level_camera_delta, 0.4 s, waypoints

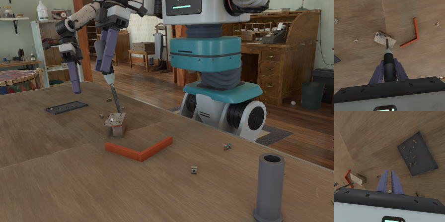R -359 235 1055, 17 90 -40, -8 42 90, 14. L -192 116 808, -25 92 -29, 58 -10 -81, 34. Base. Camera 323, -1 30 95, 100 5 0

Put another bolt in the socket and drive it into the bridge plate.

R455530525541572496501 L500498500500500500466 B500500500
